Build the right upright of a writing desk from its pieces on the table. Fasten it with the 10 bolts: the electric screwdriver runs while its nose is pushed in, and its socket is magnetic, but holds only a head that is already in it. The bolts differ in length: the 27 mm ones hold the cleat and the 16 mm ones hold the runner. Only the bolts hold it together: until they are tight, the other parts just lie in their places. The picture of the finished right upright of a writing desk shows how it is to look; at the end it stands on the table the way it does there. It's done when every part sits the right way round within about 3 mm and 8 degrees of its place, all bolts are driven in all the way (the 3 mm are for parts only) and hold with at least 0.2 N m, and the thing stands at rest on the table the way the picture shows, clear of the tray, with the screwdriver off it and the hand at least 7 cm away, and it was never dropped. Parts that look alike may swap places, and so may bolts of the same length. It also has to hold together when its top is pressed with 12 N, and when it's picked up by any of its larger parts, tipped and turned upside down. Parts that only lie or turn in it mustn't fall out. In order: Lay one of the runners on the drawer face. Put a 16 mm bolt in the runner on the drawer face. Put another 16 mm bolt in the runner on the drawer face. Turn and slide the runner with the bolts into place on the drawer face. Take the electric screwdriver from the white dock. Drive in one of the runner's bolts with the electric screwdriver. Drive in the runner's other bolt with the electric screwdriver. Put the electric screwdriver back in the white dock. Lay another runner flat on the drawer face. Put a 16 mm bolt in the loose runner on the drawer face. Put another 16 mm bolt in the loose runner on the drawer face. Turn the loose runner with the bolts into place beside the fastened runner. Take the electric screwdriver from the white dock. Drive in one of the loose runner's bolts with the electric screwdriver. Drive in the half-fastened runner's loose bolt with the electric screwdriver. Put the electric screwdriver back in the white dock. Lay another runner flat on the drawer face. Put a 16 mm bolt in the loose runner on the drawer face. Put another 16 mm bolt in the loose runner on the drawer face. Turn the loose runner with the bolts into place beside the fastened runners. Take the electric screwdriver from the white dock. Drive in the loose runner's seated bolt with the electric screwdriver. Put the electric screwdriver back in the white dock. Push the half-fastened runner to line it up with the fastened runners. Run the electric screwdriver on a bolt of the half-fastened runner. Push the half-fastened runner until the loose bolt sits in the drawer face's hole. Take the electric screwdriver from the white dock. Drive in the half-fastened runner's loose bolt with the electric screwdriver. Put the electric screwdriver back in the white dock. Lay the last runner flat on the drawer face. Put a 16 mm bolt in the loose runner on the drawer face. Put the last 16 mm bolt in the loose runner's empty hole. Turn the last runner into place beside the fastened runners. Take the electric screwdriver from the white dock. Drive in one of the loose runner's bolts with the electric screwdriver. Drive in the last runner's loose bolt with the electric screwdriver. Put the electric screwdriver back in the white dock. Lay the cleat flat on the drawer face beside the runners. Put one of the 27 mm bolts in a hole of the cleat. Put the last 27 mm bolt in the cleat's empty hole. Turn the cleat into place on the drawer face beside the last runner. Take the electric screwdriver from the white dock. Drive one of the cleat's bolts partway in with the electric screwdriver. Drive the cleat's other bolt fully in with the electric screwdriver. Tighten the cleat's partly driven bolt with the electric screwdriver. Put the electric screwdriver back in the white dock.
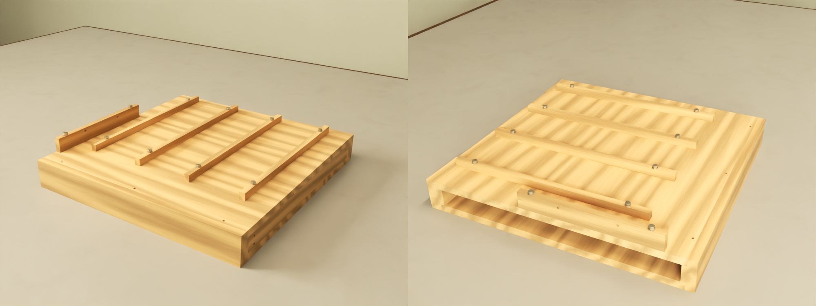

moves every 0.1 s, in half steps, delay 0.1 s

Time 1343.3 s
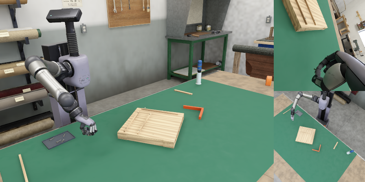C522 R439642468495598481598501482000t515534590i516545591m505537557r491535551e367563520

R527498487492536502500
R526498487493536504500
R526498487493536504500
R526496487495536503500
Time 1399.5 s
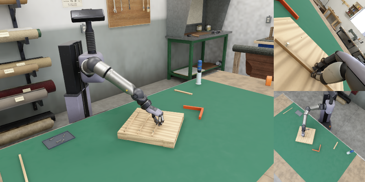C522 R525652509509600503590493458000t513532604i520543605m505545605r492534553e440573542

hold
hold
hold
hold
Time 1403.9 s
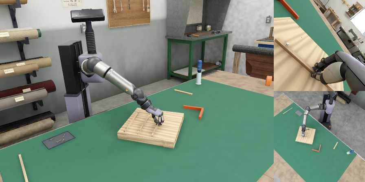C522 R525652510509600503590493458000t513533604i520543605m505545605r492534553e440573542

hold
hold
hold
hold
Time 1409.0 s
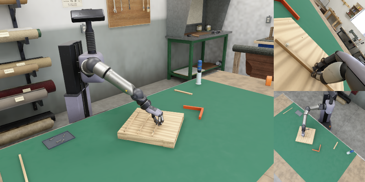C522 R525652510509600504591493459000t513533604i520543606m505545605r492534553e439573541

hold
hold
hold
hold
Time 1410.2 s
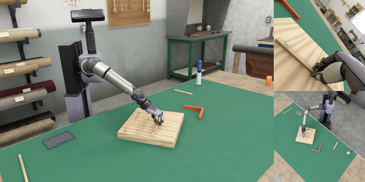C522 R524652510509600504591493459000t513533604i520543606m505545605r492534553e439573541

hold
hold
hold
hold
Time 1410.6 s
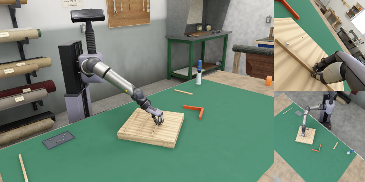C522 R524652510509600504591493459000t513533604i520543606m505545605r492534553e439573541

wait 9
R498502501
hold
hold
hold
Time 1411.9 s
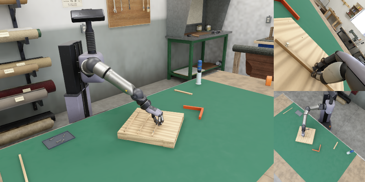C522 R524652510509600504591493459000t513533604i520543606m505545605r492534553e439573541

hold
hold
hold
hold
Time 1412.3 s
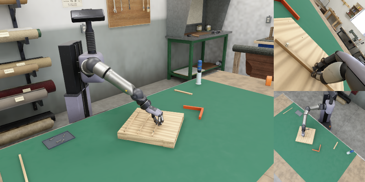C522 R524652510509600504591493459000t513533604i520543606m505545605r492534553e439573541

hold
hold
hold
hold
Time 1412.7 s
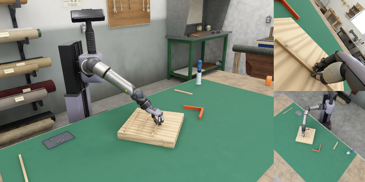C522 R524652510509600504591493459000t513533604i520543606m505545605r492534553e439573541

hold
hold
hold
hold
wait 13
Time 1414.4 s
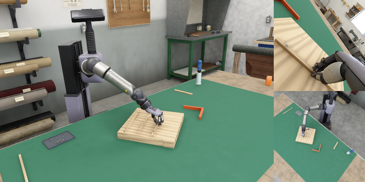C522 R524652510509600504591493459000t513533604i520543606m505545605r492534553e439573541

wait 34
Rt500502499i499497499m500498499
hold
Rr500501499
hold
Rt500501500i500498500m500499500
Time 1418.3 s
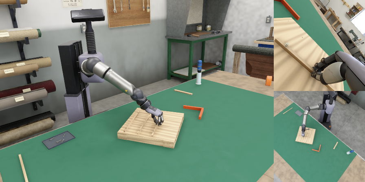C522 R524652510509600504591493459000t513533604i520543606m506545605r491534553e439573541

Rt500501500i500499500m500499500r500499501
Rt500499500i500501500m500501500
Rt500497500i500504500m500503500
hold
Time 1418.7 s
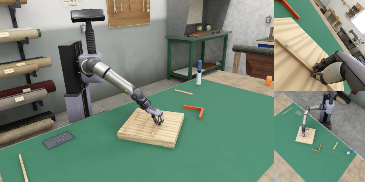C522 R524652510509600504591493459000t513533604i520544606m506545605r492534553e439573541

Ri500501499
Rt500495501i500502500m500504501
Rt500494501
Rt500493501m500504501
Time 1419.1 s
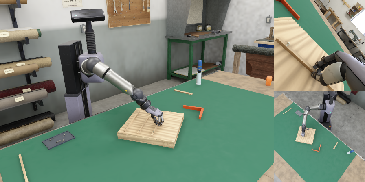C522 R524652510509600504591493459001t513533603i520546605m506547604r491534553e439573541

hold
Rt499490501i500506500m500507500
Rt499489501m500507500r500500501
Rt499488501r500500502
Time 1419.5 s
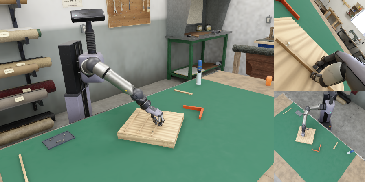C522 R524652510509600504591493459008t513529603i520549606m505551605r491534553e439573541

Rt499490501m500500501
R498502501t499491502
Rm500498500
hold
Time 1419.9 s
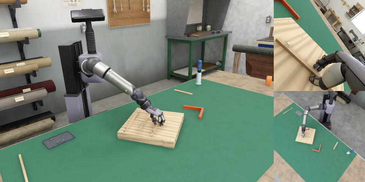C522 R524652510509600504591493459019t513522604i520553606m505555606r491533555e439573541

Rt499494501
Rt499495501
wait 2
Rt499495501
R498500501
R498492501t499496501
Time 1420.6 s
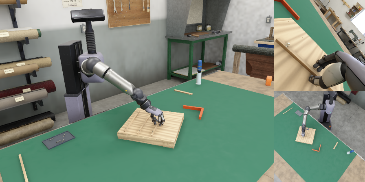C522 R524652510509600504591493459019t513522605i520554606m505554605r491534555e439573541

R498482501
R498470499
R500466500498500499500t500502500
R499474502t500506499
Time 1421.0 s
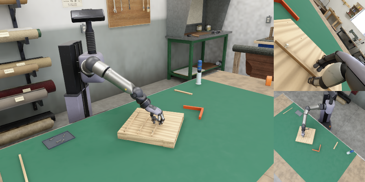C522 R524649510509600504591494459022t512519606i520554606m505554605r491534555e438572541

hold
hold
hold
hold
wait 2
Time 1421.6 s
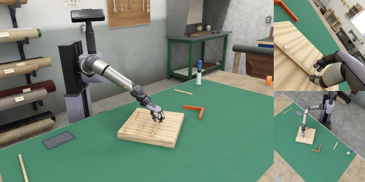C522 R524647510509600503591493459016t512525605i520554606m505554605r491534555e437570542

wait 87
E505499
E522497
E548494
E578491
E607488
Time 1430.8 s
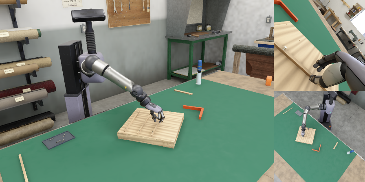C522 R524647510509600503591493459016t512525605i520554606m505554605r491534555e437570542

E632485
E650482
E660481
E662480
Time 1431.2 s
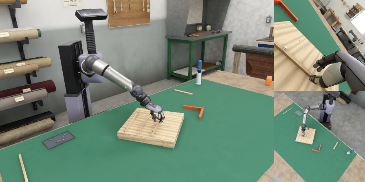C522 R524647510509600503591493459016t512525605i520554606m505554605r491534555e437570542

E656481
E643483
E622486
E594489
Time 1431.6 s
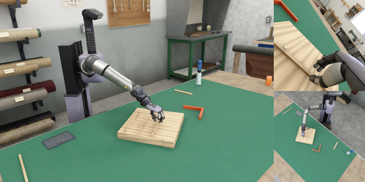C522 R524647510509600503591493459016t512525605i520554606m505554605r491534555e437570542

E562493
hold
hold
hold
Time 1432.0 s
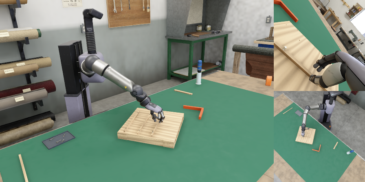C522 R524647510509600503591493459016t512525605i520554606m505554605r491534555e437570542

hold
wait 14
Re496508494
Re487516489
Re480528483
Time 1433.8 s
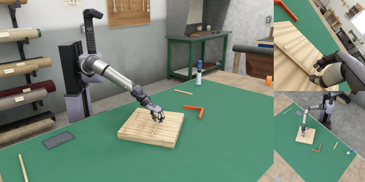C522 R524647510509600503591493459016t512525605i520554606m505554605r491534555e437571542

Re475536481
Re473542480
Re473546480
Re478540484
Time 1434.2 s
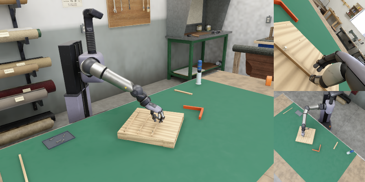C522 R524647510509600503591493459016t512525605i520554606m505554605r491534555e434575539

hold
hold
hold
hold
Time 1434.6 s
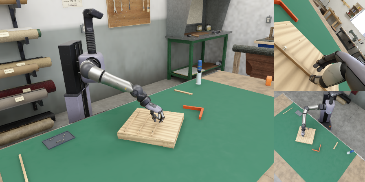C522 R524647510509600503591493459016t512525605i520554606m505554605r491534555e431580537

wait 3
R499494502
R499468502
R499438502
R499402502
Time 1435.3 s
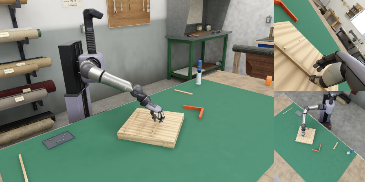C522 R524646510509600503591493459016t512525605i520554606m505554605r491534555e431580537

R498376499e477478501
R498360499
R497354501t500499500i500501500m500501500
R502356513506498500500
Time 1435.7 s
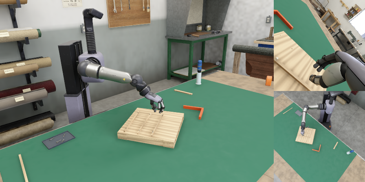C522 R524629509509600503591493459016t512525605i520554606m505554605r491534555e427576537

R508364532513496500500t500496500i500504500m500504500
R516392565528490499500
R523422596541484497500i500503500m500503500
R528448617552480496500t501495500i500505500m500505500
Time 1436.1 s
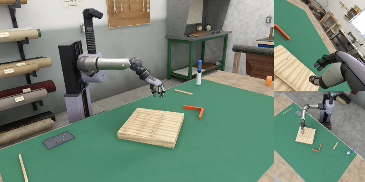C522 R525608513509599509592495460022t512522605i520557606m505557605r491534555e428570539

R532460626556480496500t501497500i500503500m500503500
R530468630558478496500t500493500i500507500m500507500e525508502
R529472634559478494500t500497500i500503500m500502500
R529474634559478494500t500492500i500508500m500507500
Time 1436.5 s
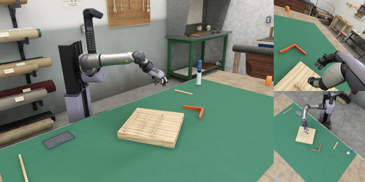C522 R530601533508592538595503470031t513518605i520561606m506562605r491534555e432568541

R530474637561478495500t500497500i500502500m500502500
R530474637561478495500t500491500i500508500m500509500
R533476635561480495500t500498500i500502500m500503500
R531478635561480495500t500491500i500509500m500509500
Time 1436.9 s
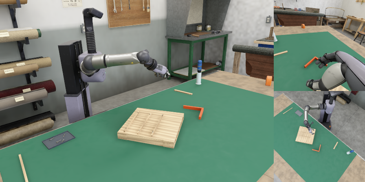C522 R534596555504575566598508484043t513511605i520567606m506567605r491534555e436570541

R531478635561480495500t500497500i500503500m500503500
R532478633559478494500t500491500i500509500m500509500
R532474633558478496500t500495500i500504500m500504500
R533474633558478496500t500491500i500509500m500509500
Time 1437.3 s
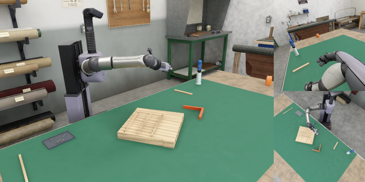C522 R539592577497550586600509498058t512504605i520575606m506575605r491534555e443573543

R533472635560480497500i500505500m500505500e564540523
R531474635561480495500t500492499i500508499m500508500
R529478634561480495500
R527480623554482495500t500494499i499505499m500507500
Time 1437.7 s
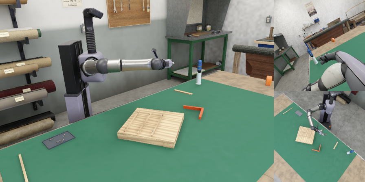C522 R544587598487521597599505513076t512495605i520584606m506583606r491534555e453578547

R523482607547484497500m500504500
R516486573532490498500i500502499
hold
hold
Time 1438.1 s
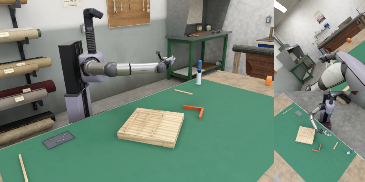C522 R548583615477495597597498522081t512489603i520587605m506589606r491534555e462584552

hold
Ri500503499
hold
hold
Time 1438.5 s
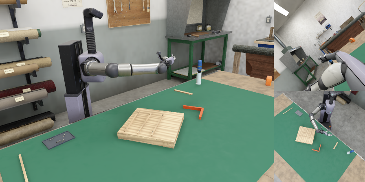C522 R548582617477492597597497523081t512489603i520587605m506589606r491534555e463585553

B502502500
B506507500
B512515500
B517522500
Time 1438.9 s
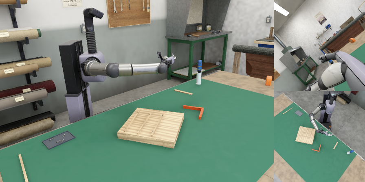C522 R550582618477492597597497523081t512489603i520588605m506589606r491534555e464585554

B522528501
B527533501
B532539501
B536543501
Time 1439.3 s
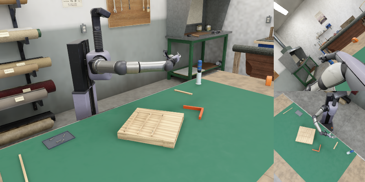C522 R562582630477492597597497523081t512489603i520588605m506589606r491534555e475585565

B538547501
B541550501
B543553501
B544554501
